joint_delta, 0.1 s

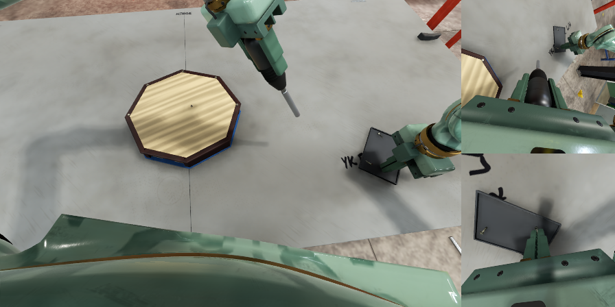R joints 94 76 -106 117 101 -83 -36, 412 -375 15, 0 0 -100, -97 -24 0, 2. L joints 107 30 -80 110 -98 77 20, 456 -19 256, 0 -57 -82, -61 -65 45, 36. Torso joints 233. Base. Camera 173 8 485, 43 6 -90, 14 -99 0

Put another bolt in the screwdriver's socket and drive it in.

R505502503505507492505498 L501501501501501500500478 B500500500
